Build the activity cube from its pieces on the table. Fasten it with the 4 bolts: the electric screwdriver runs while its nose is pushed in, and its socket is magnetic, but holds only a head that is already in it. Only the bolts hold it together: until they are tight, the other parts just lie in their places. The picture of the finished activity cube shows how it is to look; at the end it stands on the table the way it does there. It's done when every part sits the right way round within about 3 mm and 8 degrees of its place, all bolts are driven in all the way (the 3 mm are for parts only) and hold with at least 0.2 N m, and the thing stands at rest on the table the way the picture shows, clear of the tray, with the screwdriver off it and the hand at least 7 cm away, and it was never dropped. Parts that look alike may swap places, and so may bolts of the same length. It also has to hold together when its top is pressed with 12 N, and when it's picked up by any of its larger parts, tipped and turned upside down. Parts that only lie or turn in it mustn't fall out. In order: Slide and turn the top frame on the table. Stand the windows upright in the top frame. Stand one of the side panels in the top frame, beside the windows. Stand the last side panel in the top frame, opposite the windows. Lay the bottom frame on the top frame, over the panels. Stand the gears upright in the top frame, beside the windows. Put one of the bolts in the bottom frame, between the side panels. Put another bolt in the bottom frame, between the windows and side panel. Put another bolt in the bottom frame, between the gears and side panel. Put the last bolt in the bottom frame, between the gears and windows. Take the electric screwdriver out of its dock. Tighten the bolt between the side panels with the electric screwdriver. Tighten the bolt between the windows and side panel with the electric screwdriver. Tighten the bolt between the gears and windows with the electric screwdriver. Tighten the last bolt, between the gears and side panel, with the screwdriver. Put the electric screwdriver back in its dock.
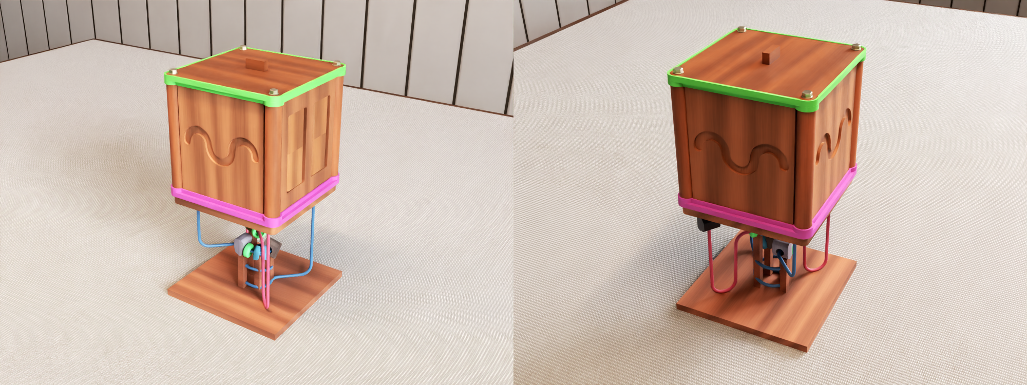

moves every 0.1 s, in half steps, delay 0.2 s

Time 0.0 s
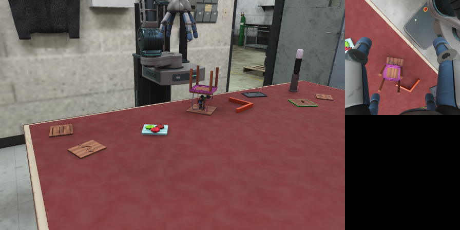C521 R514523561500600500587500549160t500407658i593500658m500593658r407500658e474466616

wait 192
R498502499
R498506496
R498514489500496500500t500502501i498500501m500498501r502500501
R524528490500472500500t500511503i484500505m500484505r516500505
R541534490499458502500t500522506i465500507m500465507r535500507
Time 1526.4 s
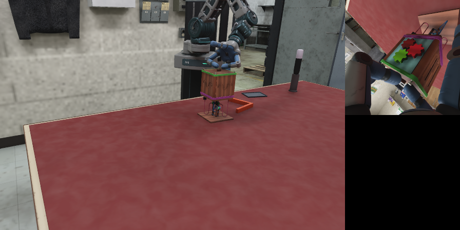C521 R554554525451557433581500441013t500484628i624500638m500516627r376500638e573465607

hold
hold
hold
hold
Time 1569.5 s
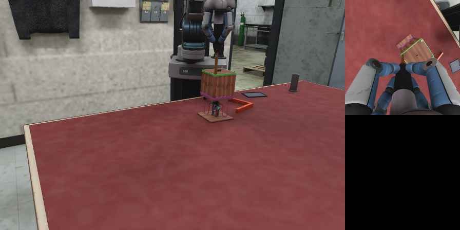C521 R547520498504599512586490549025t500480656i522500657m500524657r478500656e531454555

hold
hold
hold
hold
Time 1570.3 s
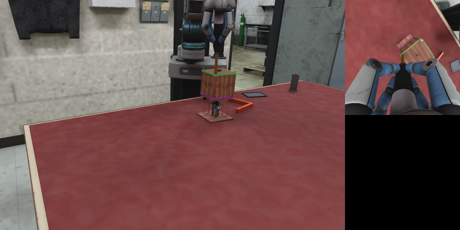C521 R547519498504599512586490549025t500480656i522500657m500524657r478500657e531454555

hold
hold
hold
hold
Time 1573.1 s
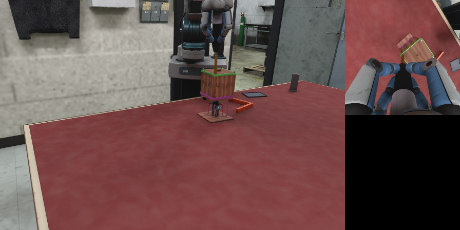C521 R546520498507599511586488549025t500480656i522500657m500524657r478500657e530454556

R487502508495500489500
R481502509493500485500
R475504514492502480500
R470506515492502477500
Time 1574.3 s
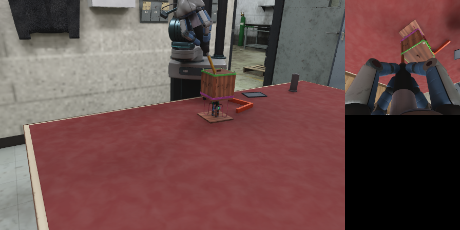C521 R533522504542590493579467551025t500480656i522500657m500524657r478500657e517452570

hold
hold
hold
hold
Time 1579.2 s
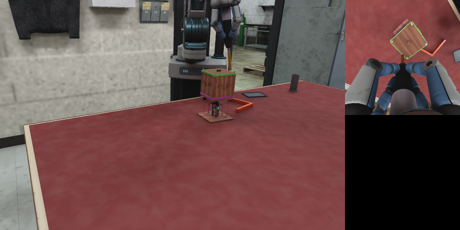C521 R559517508514599499588488547025t500480656i522500657m500524657r478500657e534451575

R546494508502500514500
R525494506501500508500
R509496501
R502498501499500502500
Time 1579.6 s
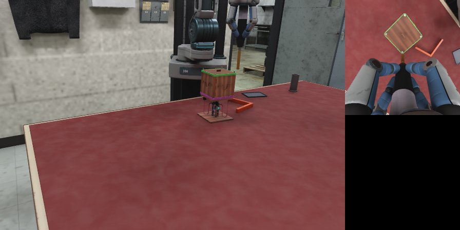C521 R571516509501600501589498545025t500480656i522500657m500524657r478500656e542451576

hold
hold
Re481500492
hold
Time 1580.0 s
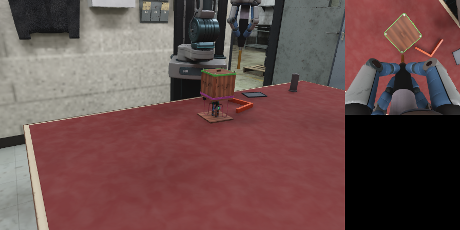C521 R572516510500600501589500545025t500480656i522500657m500524657r478500656e543451576

hold
hold
hold
R497498500
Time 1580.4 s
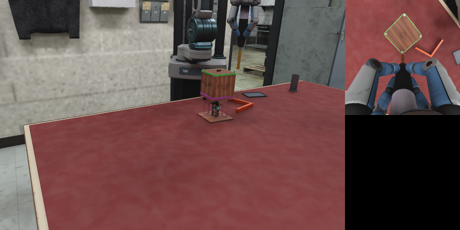C521 R571516510500600501589500545025t500480656i522500657m500524657r478500656e541451575

R494498501
R489502502
R484504501
R486504502
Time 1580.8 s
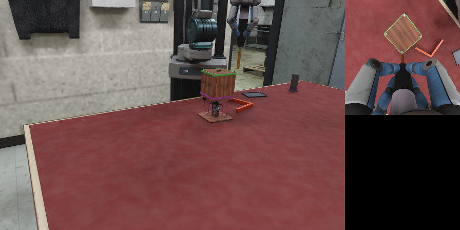C521 R571516510500600501589500545025t500480656i522500657m500524657r478500656e541451575

R492504501
R496506502
R497506500
R499504502
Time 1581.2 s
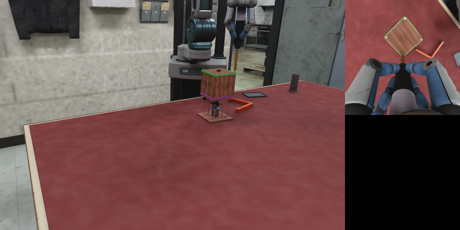C521 R568517510500600501589500545025t500480656i522500657m500524657r478500656e539451576

R500506500
R500506500
hold
hold
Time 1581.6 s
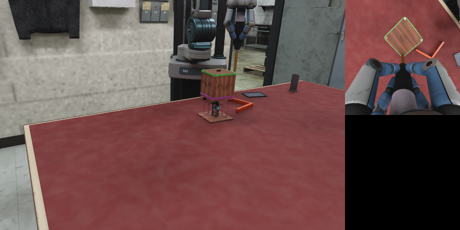C521 R568518510500600501589500545025t500480656i522500657m500524657r478500656e539451576

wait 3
R500504500
R500506500
hold
R500506500
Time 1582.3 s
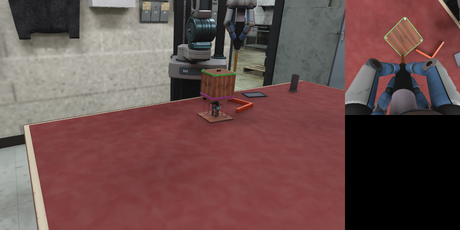C521 R568518510500600501589500545025t500480656i522500657m500524657r478500656e539451576

R500506500
R500508500
hold
hold
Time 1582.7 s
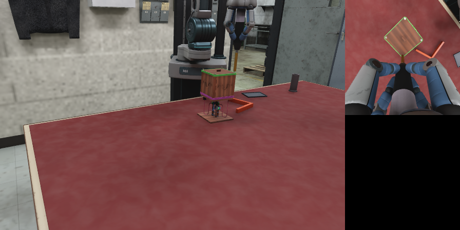C521 R568518510500600501589500546025t500480656i522500657m500524657r478500656e539451576

hold
hold
hold
hold
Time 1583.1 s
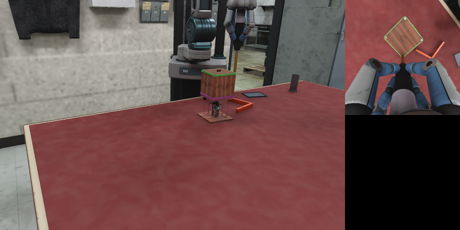C521 R568519510500600501589500546025t500480656i522500657m500524657r478500656e539451576

hold
hold
hold
R500506500
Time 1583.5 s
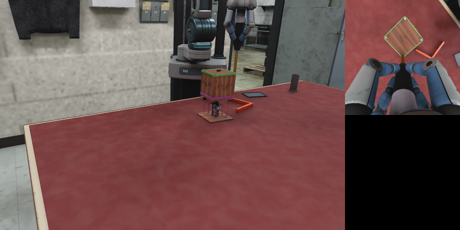C521 R568519510500600501589500546025t500480656i522500657m500524657r478500656e539451576

hold
R500506500
hold
hold
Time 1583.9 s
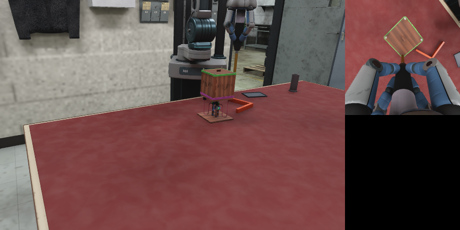C521 R568519510500600501589500545025t500480656i522500657m500524657r478500656e539451576

hold
hold
R500506500
R505512496501500506500
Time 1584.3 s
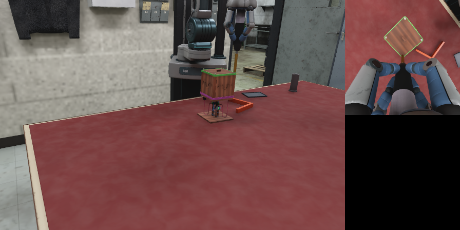C521 R568519510500600501589500545025t500480656i522500657m500524657r478500656e539451576

R511518495503500510500
R513520495504500512500
R513522495504500512500
R513526495504500512500
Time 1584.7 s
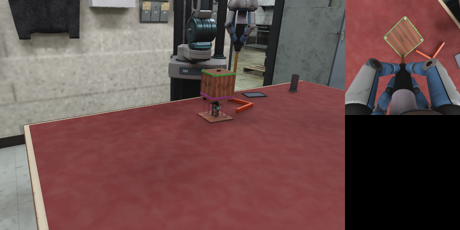C521 R569520510497600502589502545025t500480656i522500657m500524657r478500656e541451574

R511526495505500511500
R505528496
R500526497502500504500
R498524496
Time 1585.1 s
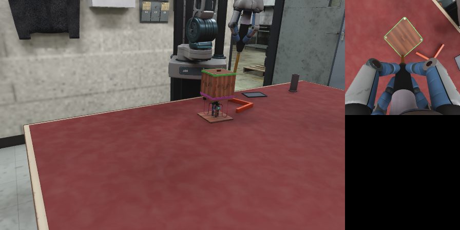C521 R572520509491600504589507545025t500480656i522500657m500524657r478500656e546452568

R498522496
R498520496
hold
R498518496
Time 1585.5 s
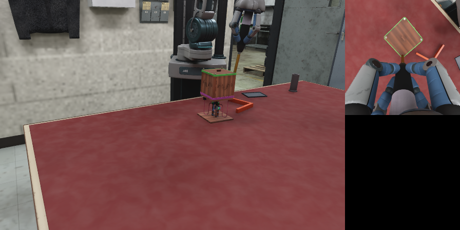C521 R572521509489599504589508545025t500480656i522500657m500524657r478500656e547452567

hold
R495516497
hold
hold
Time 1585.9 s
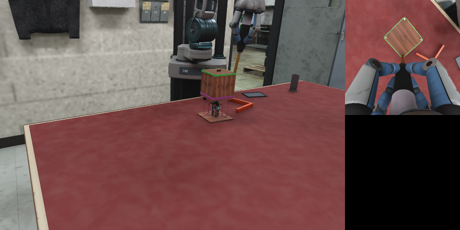C521 R572521509488599504589509545025t500480656i522500657m500524657r478500656e547452567

R498516496
R498518496
hold
R497518498
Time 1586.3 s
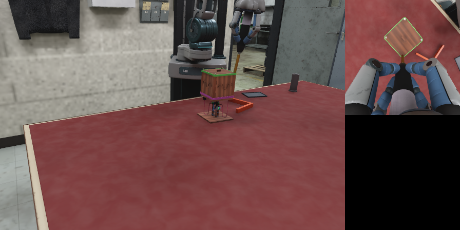C521 R572521509489599504589508546025t500480656i522500657m500524657r478500656e547452567

hold
hold
hold
hold
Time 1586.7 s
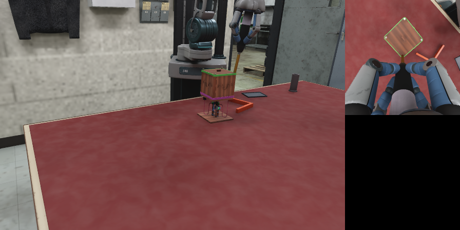C521 R572521509489599504589509545025t500480656i522500657m500524657r478500656e547452567

hold
hold
hold
hold
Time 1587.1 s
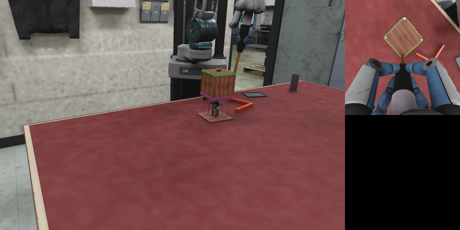C521 R572521509489599504589509545025t500480656i522500657m500524657r478500656e547452567

R498514496
R498506496
R498500496
R500494497
R500494497
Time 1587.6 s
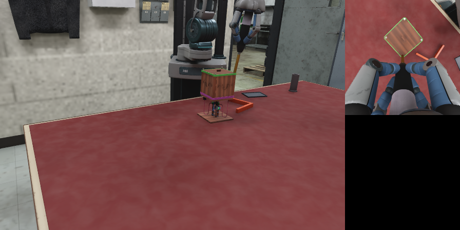C521 R572521509488599504589509545025t500480656i522500657m500524657r478500656e547452567

hold
hold
hold
hold
